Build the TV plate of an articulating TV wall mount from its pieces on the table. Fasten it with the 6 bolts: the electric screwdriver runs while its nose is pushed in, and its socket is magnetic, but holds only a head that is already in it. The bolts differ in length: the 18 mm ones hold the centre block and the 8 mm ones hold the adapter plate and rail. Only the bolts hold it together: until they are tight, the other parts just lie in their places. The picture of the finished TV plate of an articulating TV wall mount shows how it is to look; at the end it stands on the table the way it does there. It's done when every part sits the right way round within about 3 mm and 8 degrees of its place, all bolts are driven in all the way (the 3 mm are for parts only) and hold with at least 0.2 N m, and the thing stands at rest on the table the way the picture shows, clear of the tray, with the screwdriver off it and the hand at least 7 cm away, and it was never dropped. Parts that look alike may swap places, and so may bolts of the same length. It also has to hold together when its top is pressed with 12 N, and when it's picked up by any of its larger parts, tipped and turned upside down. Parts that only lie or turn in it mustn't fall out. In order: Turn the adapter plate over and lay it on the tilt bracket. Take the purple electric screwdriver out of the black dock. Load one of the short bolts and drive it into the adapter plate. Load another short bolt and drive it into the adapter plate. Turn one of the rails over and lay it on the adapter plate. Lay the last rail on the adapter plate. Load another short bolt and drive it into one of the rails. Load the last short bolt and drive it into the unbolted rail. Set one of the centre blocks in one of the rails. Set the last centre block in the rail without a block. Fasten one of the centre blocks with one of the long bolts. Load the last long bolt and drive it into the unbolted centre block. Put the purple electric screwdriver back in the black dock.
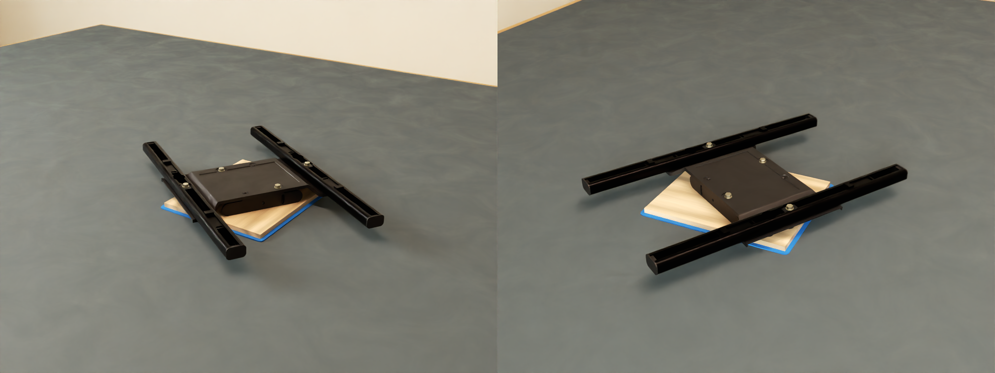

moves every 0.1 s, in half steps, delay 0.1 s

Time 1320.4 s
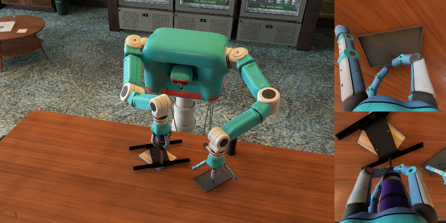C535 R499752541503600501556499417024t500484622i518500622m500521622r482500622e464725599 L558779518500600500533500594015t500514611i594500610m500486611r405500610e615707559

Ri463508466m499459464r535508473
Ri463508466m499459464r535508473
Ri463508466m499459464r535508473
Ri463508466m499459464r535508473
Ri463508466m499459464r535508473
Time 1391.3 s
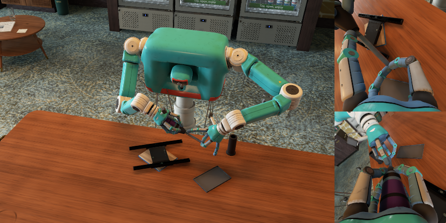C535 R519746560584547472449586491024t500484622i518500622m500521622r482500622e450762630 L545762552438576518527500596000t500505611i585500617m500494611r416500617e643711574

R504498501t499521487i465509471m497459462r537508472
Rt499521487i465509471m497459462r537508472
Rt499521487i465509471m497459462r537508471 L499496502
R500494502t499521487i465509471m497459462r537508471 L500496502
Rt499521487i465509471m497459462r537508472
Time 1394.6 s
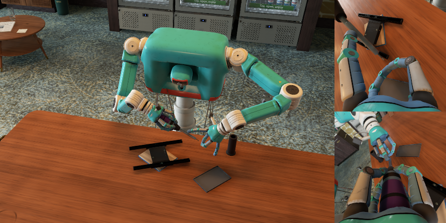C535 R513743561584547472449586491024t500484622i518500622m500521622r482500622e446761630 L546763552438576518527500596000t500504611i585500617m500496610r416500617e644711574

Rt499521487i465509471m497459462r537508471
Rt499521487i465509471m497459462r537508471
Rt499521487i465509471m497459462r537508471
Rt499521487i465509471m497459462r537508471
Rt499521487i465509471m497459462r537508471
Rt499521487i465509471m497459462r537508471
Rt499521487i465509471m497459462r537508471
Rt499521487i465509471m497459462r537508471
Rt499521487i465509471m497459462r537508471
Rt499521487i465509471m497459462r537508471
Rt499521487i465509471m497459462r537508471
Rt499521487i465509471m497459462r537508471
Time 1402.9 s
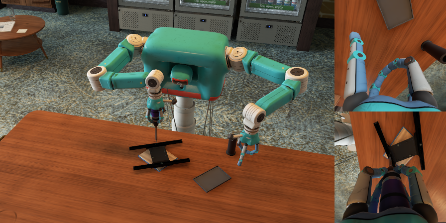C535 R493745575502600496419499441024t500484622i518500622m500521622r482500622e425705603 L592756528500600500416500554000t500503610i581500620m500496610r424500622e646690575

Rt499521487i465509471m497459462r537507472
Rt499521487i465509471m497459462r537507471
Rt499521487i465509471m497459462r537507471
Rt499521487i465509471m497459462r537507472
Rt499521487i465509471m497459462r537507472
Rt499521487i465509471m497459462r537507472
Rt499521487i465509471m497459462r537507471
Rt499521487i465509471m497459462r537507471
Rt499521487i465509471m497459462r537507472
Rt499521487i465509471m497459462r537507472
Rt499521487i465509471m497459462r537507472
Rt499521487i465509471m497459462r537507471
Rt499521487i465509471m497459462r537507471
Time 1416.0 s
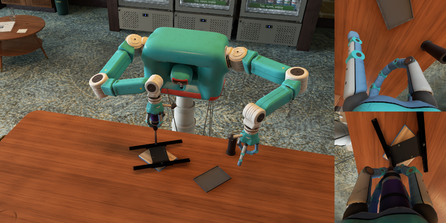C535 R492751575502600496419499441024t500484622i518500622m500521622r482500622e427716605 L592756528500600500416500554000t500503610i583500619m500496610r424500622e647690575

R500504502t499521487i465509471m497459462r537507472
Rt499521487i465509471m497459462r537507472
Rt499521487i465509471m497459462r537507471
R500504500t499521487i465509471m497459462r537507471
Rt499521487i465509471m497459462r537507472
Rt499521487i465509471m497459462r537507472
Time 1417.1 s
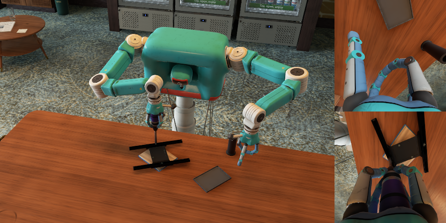C535 R492752575502600496419499441024t500484622i518500622m500521622r482500622e427717605 L592756528500600500416500554000t500503610i583500619m500496610r424500622e646691575

Rt499521487i465509471m497459462r537507472
Rt499521487i465509471m497459462r537507472
Rt499521487i465509471m497459462r537507471
Rt499521487i465509471m497459462r537507471
Rt499521487i465509471m497459462r537507472
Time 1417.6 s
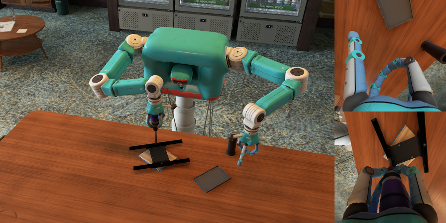C535 R492752575502600496419499441024t500484622i518500622m500521622r482500622e427717605 L592756528500600500416500554000t500503610i583500619m500496610r424500622e646690575

Rt499521487i465509471m497459462r537507472
Rt499521486i465509471m497459462r537507471
R500506500t499521487i465509471m497459462r537507471
Rt499521487i465509471m497459462r537507472
R499504502t499521487i466509471m497459462r536507472
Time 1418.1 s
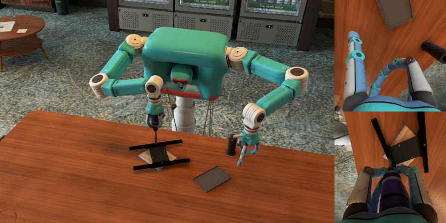C535 R492752575502600496419499441024t500484622i518500622m500521622r482500622e427717605 L592756528500600500416500554000t500503610i583500619m500496610r424500622e646690575

Rt499521487i466509471m497459462r537507472
Rt499521487i465509471m497459462r537507471
Rt499521487i465509471m497459462r537507471
R500504500t499521486i465509471m497459462r537507471
Rt499521487i465509471m497459462r537507472
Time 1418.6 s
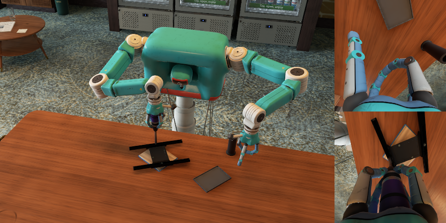C535 R492752575502600496419499441024t500484622i518500622m500521622r482500622e427717605 L592756528500600500416500554000t500503610i583500619m500496610r424500622e646690575

R500504502t499521487i466509471m497459462r537507472
Rt499521487i466509471m497459462r537507472
Rt499521487i465509471m497459462r537507471
R500504502t499521487i465509471m497459462r537507471
Rt499521487i465509472m497459462r537507472
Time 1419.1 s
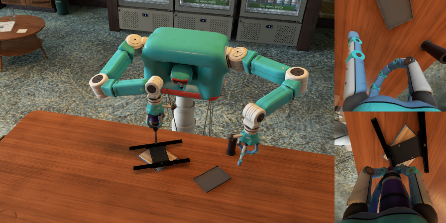C535 R492753575502600496419499441024t500484622i518500622m500521622r482500622e427717605 L592756528500600500416500554000t500503610i583500619m500496610r424500622e646690575

R500506500t499521487i466509471m497459462r537507472
Rt499521486i466509471m497459462r537507471
Rt499521487i466509472m497459462r537507472
R499502502t499521487i466509472m497459462r537507472
Rt499521487i466509472m497459462r537507472
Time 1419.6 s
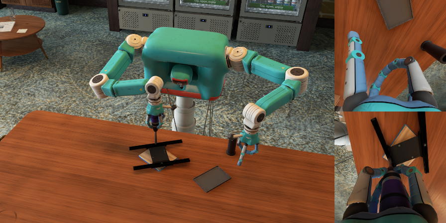C535 R492753575502600496419499441024t500484622i518500622m500521622r482500622e427717605 L592756528500600500416500554000t500503610i583500619m500496610r424500622e646690575

R500504502t499521487i465509471m497459462r537507471
Rt499521487i465509471m497459462r537507471
Rt499521487i466509472m497459462r537507472
R500504500t499521487i466509472m497459462r537507472
Rt499521487i466509472m497459462r537507472
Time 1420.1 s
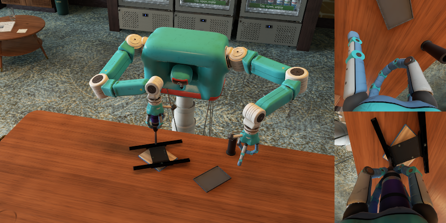C535 R492753575502600496419499441024t500484622i518500622m500521622r482500622e427717605 L592756528500600500416500554000t500503610i583500619m500496610r424500622e646690575

Rt499521487i466509472m497459462r537507472
R499504502t499521487i466509472m497459462r537507472
Rt499521487i466509472m497459462r537507472
Rt499521487i465509471m497459462r537507471
R500504500t499521487i465509471m497459462r537507471
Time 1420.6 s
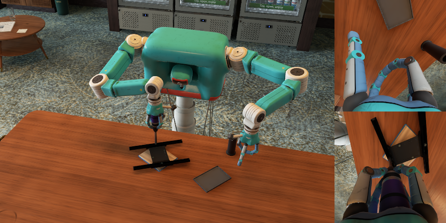C535 R492753575502600496419499441024t500484622i518500622m500521622r482500622e427717605 L592756528500600500416500554000t500503610i583500619m500496610r424500622e646690575

Rt499521487i466509471m497459462r537507471
Rt499521487i466509471m497459462r536507472
R498504500t499521487i466509472m497459462r537507472
Rt499521487i465509472m497459462r537507472
Rt499521487i465509472m497459462r537507472
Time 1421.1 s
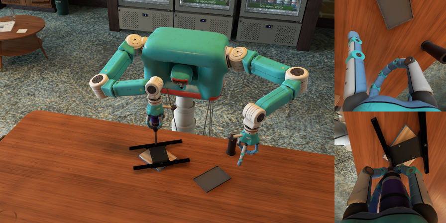C535 R492753575502600496419499441024t500484622i518500622m500521622r482500622e427717605 L592756528500600500416500554000t500503610i583500619m500496610r424500622e646690575

Rt499521487i465509472m497459462r537507472
Rt499521487i465509472m497459462r537507472
Rt499521487i465509472m497459462r537507472
Rt499521487i465509472m497459462r537507472
Rt499521487i465509472m497459462r537507472
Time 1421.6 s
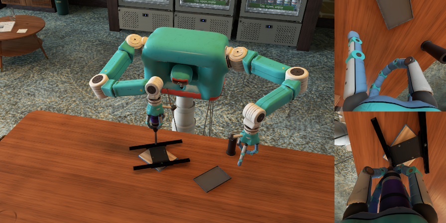C535 R492754575502600496419499441024t500484622i518500622m500521622r482500622e427717605 L592756528500600500416500554000t500503610i583500619m500496610r424500622e646690575

Rt499521487i465509472m497459462r537507472e536586518
Rt499521487i465509472m497459462r537507472
Rt499521487i465509472m497459462r537507472
Rt499521487i465509472m497459462r537507472
Rt499521487i465509472m497459462r537507472
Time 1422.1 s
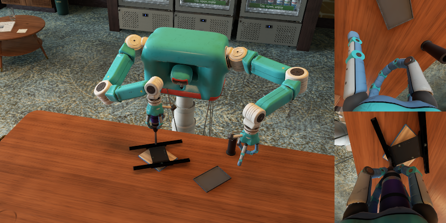C535 R492753575502600496419499441024t500484622i518500622m500521622r482500622e431728607 L592756528500600500416500554000t500503610i583500619m500496610r424500622e646691575

Rt499521487i465509472m497459462r537507472
Rt499521487i465509472m497459462r537507472
Rt499521487i465509472m497459462r537507472
Rt499521487i465509472m497459462r537507472
Rt499521487i465509472m497459462r537507472
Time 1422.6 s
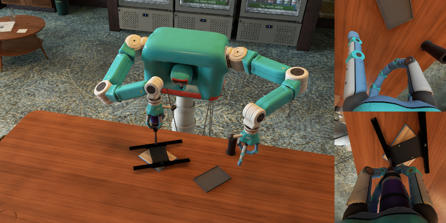C535 R492754575502600496419499441024t500484622i518500622m500521622r482500622e431728607 L592756528500600500416500554000t500503610i583500619m500496610r424500622e647691575

Rt499521487i465509472m497459462r537507472
Rt499521487i465509472m497459462r537507472
Rt499521487i465509472m497459462r537507472
Rt499521487i465509472m497459462r537507472
Rt499521487i465509472m497459462r537507472
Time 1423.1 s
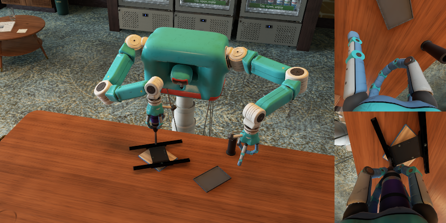C535 R492754575502600496419499441024t500484622i518500622m500521622r482500622e431728607 L592756528500600500416500554000t500503610i583500619m500496610r424500622e647691575

Rt499521487i465509472m497459462r537507472
Rt499521487i465509472m497459462r537507472
Rt499521487i465509472m497459462r537507472
Rt499521487i465509472m497459462r537507472
Rt499521487i465509472m497459462r537507472
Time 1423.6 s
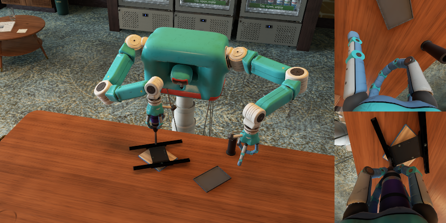C535 R492754575502600496419499441024t500484622i518500622m500521622r482500622e431728607 L592756528500600500416500554000t500503610i583500619m500496610r424500622e646691575

Rt499521487i465509472m497459462r537507472
Rt499521487i465509472m497459462r537507472
Rt499521487i465509472m497459462r537507472
Rt499521487i465509472m497459462r537507472
Rt499521487i465509472m497459462r537507472
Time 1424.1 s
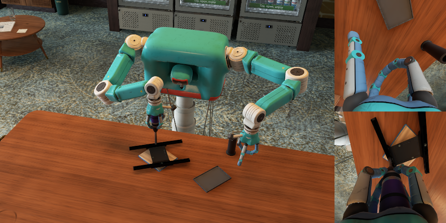C535 R492754575502600496419499441024t500484622i518500622m500521622r482500622e431728607 L592756528500600500416500554000t500503610i583500619m500496610r424500622e646691575

R500504500500498500500t499521487i465509472m497459462r537507472
R500498500500492500500t499521487i465509472m497459462r537507472e494492500
R500494502500488500500t499521487i465509472m497459462r537507472e489482497
R500494502500490500500t499521486i465509471m497459462r537507472e487480497
R500494500t499521486i465509471m497459462r537507471
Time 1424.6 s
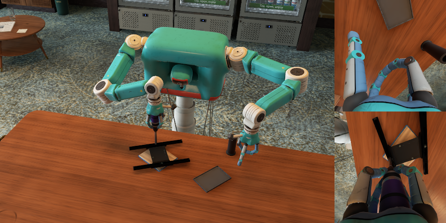C535 R492753575502600497422500437024t500484622i518500622m500521622r482500622e430726607 L592756528500600500416500554000t500503610i583500619m500496610r424500622e646690575

R499494502t499521486i465509471m497459461r537507471e489484499
R499492502t499521486i465508471m497459461r537507471e487480497
Rt499521486i465508471m497459461r537507471e491480496
R500490502t499521486i465508471m497459461r537507471e493480496
R500488502t499521487i465508471m497459462r537507471e493478496
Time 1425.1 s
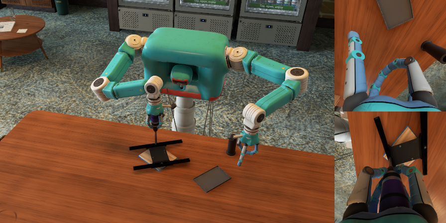C535 R492753575503600497423500436024t500484622i518500622m500521622r482500622e428721606 L592756528500600500416500554000t500503610i583500619m500496610r424500622e646691575

R500486502t499521487i465508471m497459462r537507471
Rt499521486i465508471m497459461r537507471
Rt499521486i465508471m497459461r537507471
Rt499521486i465508471m497459461r537507471
Rt499521487i465508471m497459462r537507471
Rt499521487i465508471m497459462r537507471
Rt499521486i465508471m497459461r537507471
Rt499521486i465508471m497459461r537507471
Rt499521486i465508471m497459461r537507471
Rt499521487i465508471m497459462r537507471
Rt499521487i465508471m497459462r537507471
Rt499521487i465508471m497459462r537507472
Rt499521487i465508471m497459462r537507472
Rt499521487i465508471m497459462r537507472
Rt499521486i465508471m497459461r537507471
Rt499521486i465508471m497459461r537507471
Rt499521487i465508471m497459462r537507472
Rt499521487i465508471m497459462r537507472
Rt499521487i465508471m497459462r537507472
Rt499521487i465508471m497459462r537507472
Rt499521487i465508471m497459462r537507472
Rt499521487i465508471m497459462r537507472
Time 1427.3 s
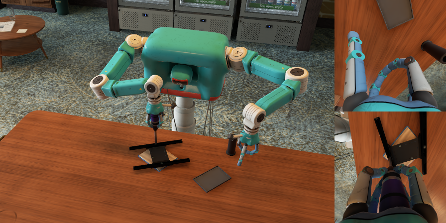C535 R492752575502600497423500436024t500484622i518500622m500521622r482500622e427718605 L592756528500600500416500554000t500503610i583500619m500496610r424500622e646691575

Rt499521487i465508471m497459462r537507472
Rt499521487i465508471m497459462r537507472
Rt499521487i465508471m497459462r537507472
Rt499521487i465508471m497459462r537507472
Rt499521487i465508471m497459462r537507472
Rt499521487i465508471m497459462r537507472
Rt499521487i465508471m497459462r537507472
Rt499521487i465508471m497459462r537507472
Rt499521487i465508471m497459462r537507472
Rt499521487i465508471m497459462r537507472
Rt499521487i465508471m497459462r537507472
Rt499521487i465508471m497459462r537507472
Rt499521487i465508471m497459462r537507472
Rt499521487i465508471m497459462r537507472
Rt499521487i465508471m497459462r537507472
Rt499521487i465508471m497459462r537507472
Rt499521487i465508471m497459462r537507472
Rt499521487i465508471m497459462r537507472
Rt499521487i465508471m497459462r537507472
Rt499521487i465508471m497459462r537507472
Rt499521487i465508471m497459462r537507472
Rt499521487i465508471m497459462r537507472
Rt499521487i465508471m497459462r537507472
Rt499521487i465508471m497459462r537507472
Rt499521487i465508471m497459462r537507472
Rt499521487i465508471m497459462r537507472
Rt499521487i465508471m497459462r537507472
Rt499521487i465508471m497459462r537507472
Rt499521487i465508471m497459462r537507472
Rt499521487i465508471m497459462r537507472
Rt499521487i465508471m497459462r537507472
Rt499521487i465508471m497459462r537507472
Rt499521487i465508471m497459462r537507472
Rt499521487i465508471m497459462r537507472
Rt499521487i465508471m497459462r537507472
Rt499521487i465508471m497459462r537507472
Rt499521487i465508471m497459462r537507472
Rt499521487i465508471m497459462r537507472
Rt499521487i465508471m497459462r537507472
Rt499521487i465508471m497459462r537507472
Rt499521487i465508471m497459462r537507472
Rt499521487i465508471m497459462r537507472
Rt499521487i465508471m497459462r537507472
Rt499521487i465508471m497459462r537507472
Rt499521487i465508471m497459462r537507472
Rt499521487i465508471m497459462r537507472
Rt499521487i465508471m497459462r537507472
Rt499521487i465508471m497459462r537507472
Rt499521487i465508471m497459462r537507472
Rt499521487i465508471m497459462r537507472
Rt499521487i465508471m497459462r537507472
Rt499521487i465508471m497459462r537507472
Rt499521487i465508471m497459462r537507472
Rt499521487i465508471m497459462r537507472
Rt499521487i465508471m497459462r537507472
Rt499521487i465508471m497459462r537507472
Rt499521487i465508471m497459462r537507472
Rt499521487i465508471m497459462r537507472
Rt499521487i465508471m497459462r537507472
R500490502t499521487i465508471m497459462r537507472e496488499
R500474502t499521487i465508471m497459462r537507472e492466494
R497456503t499521487i465508471m497459462r537507472e486448493
R480444509t499521487i465508471m497459462r537507472e469434500
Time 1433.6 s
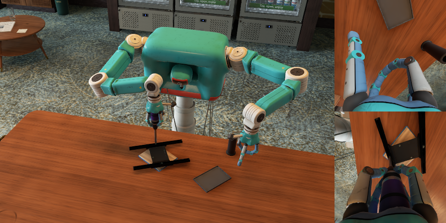C535 R492749575502600497423500436024t500484622i518500622m500521622r482500622e426715605 L592756528500600500416500554000t500503610i583500619m500496610r424500622e646690575

R459438519t499521487i465508471m497459462r537507472e452420512
R441440527t499521487i465508471m497459462r537507472e438422530
R429440530t499521487i465508471m497459462r537507472e431424546
R424446534t499521487i465508471m497459462r537507472 Le500500500
R422450532t499521487i465508471m497459462r537507472
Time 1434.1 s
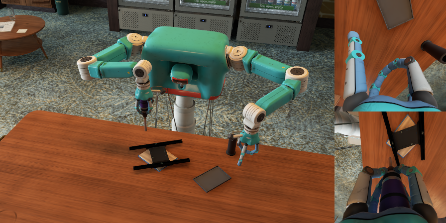C535 R478734580502600496423499436024t500484622i518500622m500521622r482500622e413695610 L592755528500600500416500554000t500503610i583500619m500496610r424500622e646690575

R418464533t499521487i465508471m497459462r537507472
R416470534500500502500t499521487i465508471m497459462r537507472
R413480539503500503500t499521487i465508471m497459462r537507472
R411484539t499521487i465508471m497459462r537507472
R410486537502500501500t499521487i465508471m497459462r537507472
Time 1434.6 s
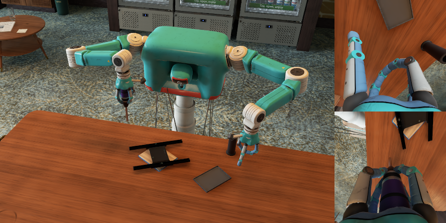C535 R455727590501600498423500436024t500484622i518500622m500521622r482500622e397690629 L592756528500600500416500554000t500503610i583500619m500496610r424500622e646690575

R410486537502500501500t499521487i465508471m497459462r537507472
R414486536503500503500t499521487i465508471m497459462r537507472
R422486532t499521487i465508471m497459462r537507472
R440488526502500501500t499521487i465508471m497459462r537507472
R463490516t499521487i465508471m497459462r537507472
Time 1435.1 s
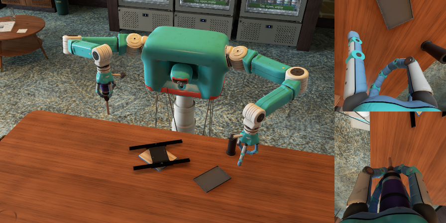C535 R431725599500600499423500436024t500484622i518500622m500521622r482500622e386685653 L592756528500600500416500554000t500503610i583500619m500496610r424500622e646690575

R484492508t499521487i465508471m497459462r537507472
Rt499521487i465508471m497459462r537507472
Rt499521487i465508471m497459462r537507472
Rt499521487i465508471m497459462r537507472
Rt499521487i465508471m497459462r537507472
Rt499521487i465508471m497459462r537507472
Rt499521487i465508471m497459462r537507472
Rt499521487i465508471m497459462r537507472
Rt499521487i465508471m497459462r537507472
Rt499521487i465508471m497459462r537507472
Rt499521487i465508471m497459462r537507472
Rt499521486i465508470m497459461r537507471
Rt499521486i465508470m497459461r537507471
Rt499521487i465508471m497459462r537507472
Rt499521487i465508471m497459462r537507472
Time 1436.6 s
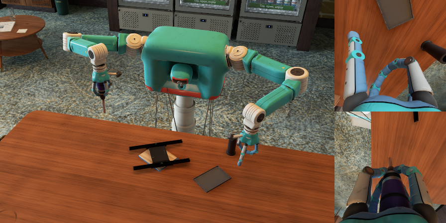C535 R428724600500600500423500436024t500484622i518500622m500521622r482500622e385684658 L592756528500600500416500554000t500503610i583500619m500496610r424500622e646690575

Rt499521487i465508471m497459462r537507472
Rt499521486i465508470m497459461r537507471
Rt499521486i465508470m497459461r537507471
Rt499521487i465508471m497459462r537507472
Rt499521487i465508471m497459462r537507472
Rt499521487i465508471m497459462r537507472
Rt499521486i465508470m497459461r537507471
Rt499521486i465508470m497459461r537507471
Rt499521487i465508471m497459462r537507472
Rt499521487i465508471m497459462r537507472
Rt499521487i465508471m497459462r537507472
Rt499521486i465508470m497459461r537507471
Rt499521486i465508470m497459461r537507471
Rt499521487i465508471m497459462r537507472
Rt499521487i465508471m497459462r537507472
Rt499521487i465508471m497459462r537507472
Rt499521486i465508470m497459461r537507471
Rt499521486i465508470m497459461r537507471
Rt499521486i465508470m497459461r537507471
Rt499521487i465508471m497459462r537507472
Rt499521487i465508471m497459462r537507472
Rt499521486i465508470m497459461r537507471
Rt499521486i465508470m497459461r537507471
Rt499521486i465508470m497459461r537507471
Rt499521487i465508471m497459462r537507472
Rt499521487i465508471m497459462r537507472
Rt499521486i465508470m497459461r537507471
Rt499521486i465508470m497459461r537507471
Rt499521486i465508470m497459461r537507471
Rt499521487i465508470m497459461r537507472
Rt499521487i465508470m497459461r537507472
Rt499521487i465508470m497459461r537507472
Rt499521486i465508470m497459461r537507471
Rt499521486i465508470m497459461r537507471
Rt499521487i465508470m497459461r537507472
Rt499521487i465508470m497459461r537507472
Rt499521487i465508470m497459461r537507472
Rt499521486i465508470m497459461r537506471
Rt499521486i465508470m497459461r537506471
Rt499521487i465508470m497459461r537506472
Rt499521487i465508470m497459461r537506472
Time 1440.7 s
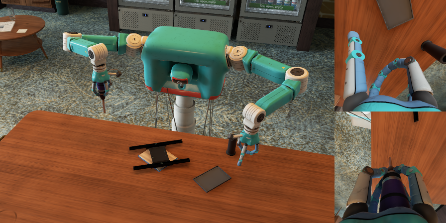C535 R428724600500600500423500436024t500484622i518500622m500521622r482500622e385684658 L592756528500600500416500554000t500503610i583500619m500496610r424500622e646690575

Rt499521487i465508470m497459461r537506472
Rt499521487i465508470m497459461r537506472
Rt499521487i465508470m497459461r537506472
Rt499521487i465508470m497459461r537506472
Rt499521487i465508470m497459461r537506472
Rt499521487i465508470m497459461r537506472
Rt499521487i465508470m497459461r537506472
Rt499521487i465508470m497459461r537506472
Rt499521487i465508470m497459461r537506472
Rt499521487i465508470m497459461r537506472
Rt499521487i465508470m497459461r537506472
Rt499521487i465508470m497459461r537506472
Rt499521487i465508470m497459461r537506472
Rt499521487i465508470m497459461r537506472
Rt499521487i465508470m497459461r537506472
Rt499521487i465508470m497459461r537506472
Rt499521487i465508470m497459461r537506472
Rt499521487i465508470m497459461r537506472
Rt499521487i465508470m497459461r537506472
Rt499521487i465508470m497459461r537506472
Rt499521487i465508470m497459461r537506472
Rt499521487i465508470m497459461r537506472
Rt499521487i465508470m497459461r537506472
Rt499521487i465508470m497459461r537506472
Rt499521487i465508470m497459461r537506472
Rt499521487i465508470m497459461r537506472
